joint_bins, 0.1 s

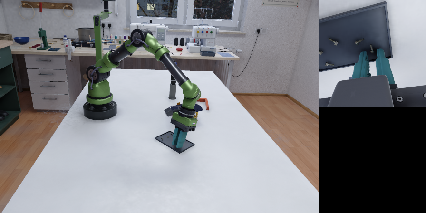R joints 30 47 -8 83 -29 65 -85, 364 -325 23, -21 -17 -96, 61 -79 0, 16. Camera 222 -1189 571, 7 91 -41, 100 -5 4

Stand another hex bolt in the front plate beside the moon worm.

128 129 128 128 128 127 128 27
